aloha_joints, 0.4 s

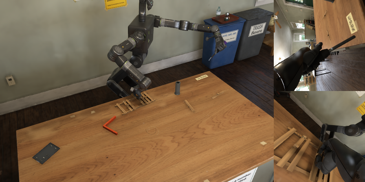R joints 64 106 -97 96 112 -88 -157, 111 -559 813, 0 0 -100, -75 66 0, 0, tips 18 36 106, 19 55 107, 7 44 66, -10 42 59, -21 41 53. L joints 83 13 -67 36 -70 52 71, 739 55 971, 68 -17 -71, 19 98 -6, 0, tips 64 -96 79, 21 -30 75, 5 -27 64, -11 -25 60, -29 -45 74. Torso joints 272. Base. Camera 598 -1995 2001, -26 76 -59, 96 29 -5
[1.451, 0.227, -1.162, 0.633, -1.230, 0.906, 1.244, 0.00, 0.064, -0.096, 0.079, 0.021, -0.030, 0.075, 0.005, -0.027, 0.064, -0.011, -0.025, 0.060, -0.029, -0.045, 0.074, 1.123, 1.855, -1.695, 1.677, 1.956, -1.538, -2.732, 0.00, 0.018, 0.036, 0.106, 0.019, 0.055, 0.107, 0.007, 0.044, 0.066, -0.010, 0.042, 0.059, -0.021, 0.041, 0.053, 0.272, 0.000, 0.000, 0.000]

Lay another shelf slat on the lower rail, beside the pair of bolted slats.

[1.453, 0.227, -1.163, 0.633, -1.230, 0.910, 1.249, 0.00, 0.064, -0.096, 0.080, 0.021, -0.030, 0.072, 0.005, -0.029, 0.062, -0.011, -0.027, 0.058, -0.029, -0.045, 0.074, 1.112, 1.832, -1.723, 1.660, 1.958, -1.499, -2.753, 0.00, 0.019, 0.039, 0.105, 0.020, 0.052, 0.106, 0.007, 0.044, 0.066, -0.010, 0.041, 0.059, -0.021, 0.041, 0.054, 0.272, 0.000, 0.000, 0.000]
